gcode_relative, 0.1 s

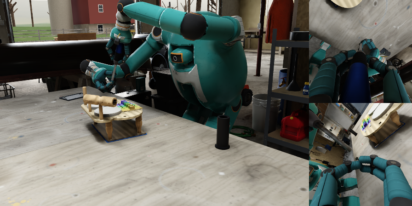R 472 -129 122, -8 95 -30, 66 -18 -73, 0, tips 0 -5 128, 12 5 130, -12 5 130. L 475 -66 252, -2 -44 -90, 69 -66 31, 17, tips 0 18 145, 12 -18 146, -12 -15 147. Base. Camera 1105 1008 383, -59 -76 -26, -79 62 -3

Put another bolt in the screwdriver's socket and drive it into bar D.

T1 G91 G1 X0.0 Y0.0 Z0.0 A0.0 B0.0 C0.0 S0.2
T2 G91 G1 X-0.6 Y-2.9 Z-2.4 A0.0 B0.0 C0.0 S2.0
